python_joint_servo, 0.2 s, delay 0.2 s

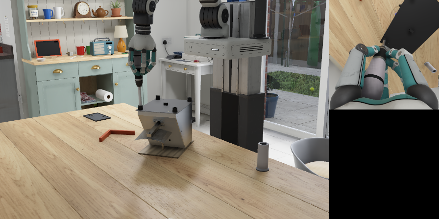R joints -21 30 101 -7 50 -78, 574 171 341, 3 -10 -100, -23 97 -10, 18, tips 0 -31 149, 15 -3 146, 5 7 140, -6 9 142, -18 3 145. Torso joints 835. Base. Camera 1339 1481 571, -54 -81 -24, -83 56 -2
arm.servo_j([-0.364, 0.523, 1.763, -0.127, 0.865, -1.356])
arm.gripper.move(0.018)
arm.move_thumb(0.000, -0.031, 0.149)
arm.move_index(0.015, -0.003, 0.146)
arm.move_middle(0.005, 0.007, 0.140)
arm.move_ring(-0.006, 0.009, 0.142)
arm.move_little(-0.018, 0.003, 0.145)
torso.move(0.835)
base.move(0.000, 0.000, 0.000)

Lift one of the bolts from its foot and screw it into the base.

arm.servo_j([-0.354, 0.552, 1.712, -0.103, 0.919, -1.000])
arm.gripper.move(0.003)
arm.move_thumb(-0.001, 0.003, 0.131)
arm.move_index(0.001, -0.004, 0.139)
arm.move_middle(-0.004, -0.002, 0.132)
arm.move_ring(0.004, -0.005, 0.130)
arm.move_little(0.008, -0.016, 0.132)
